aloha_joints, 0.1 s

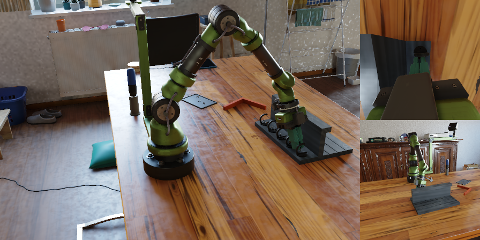R joints 9 31 12 111 -53 42 98, 431 -59 801, 17 -30 -94, -96 -28 -8, 6. Camera -171 -1057 1447, 18 88 -44, 97 -22 -4
[0.154, 0.535, 0.205, 1.941, -0.922, 0.732, 1.719, 0.06]

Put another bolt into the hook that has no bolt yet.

[0.150, 0.538, 0.203, 1.944, -0.924, 0.727, 1.727, 0.00]
